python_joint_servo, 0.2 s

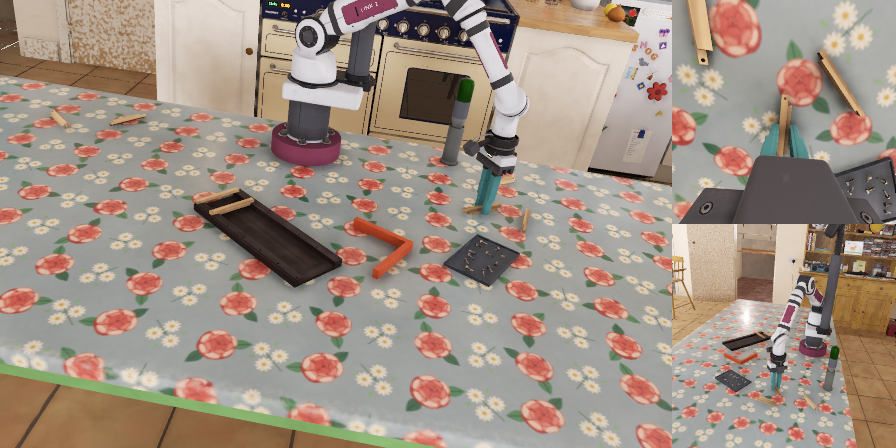R joints -70 52 88 -12 46 -65, 158 429 12, 0 0 -100, 85 53 0, 14. Camera 1395 191 644, -86 -6 -51, -13 98 12
arm.servo_j([-1.216, 0.907, 1.542, -0.206, 0.809, -1.127])
arm.gripper.move(0.014)

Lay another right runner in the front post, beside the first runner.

arm.servo_j([-1.217, 0.894, 1.546, -0.209, 0.819, -1.130])
arm.gripper.move(0.010)
